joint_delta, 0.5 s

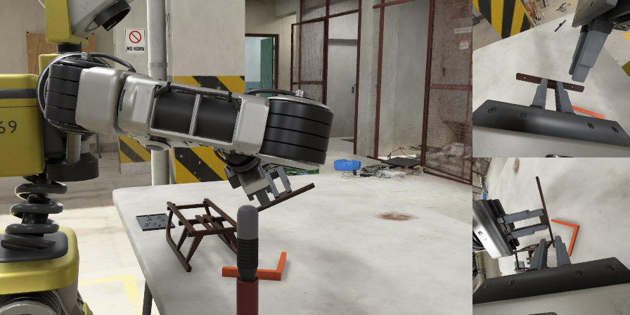R joints 80 38 -97 129 -141 57 113, 407 0 197, 49 49 -72, 1 -82 -57, 17. L joints 57 39 -64 96 -75 56 -81, 460 17 197, 1 -82 -57, -86 28 -42, 17. Torso joints 425. Base. Camera 24 -956 447, 32 93 -16, 95 -32 0

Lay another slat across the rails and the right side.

R665584528490894509192500 L527493500494510537507483
